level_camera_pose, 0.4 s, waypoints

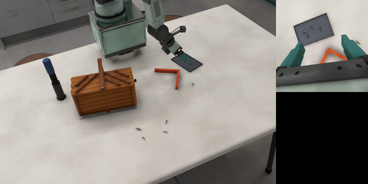R 149 815 1069, 50 83 26, 46 0 -89, 94. Camera 920, -5 70 71, 100 8 0
R537704517550583526546500411094

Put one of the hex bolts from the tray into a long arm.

R544712529549574546568500427094
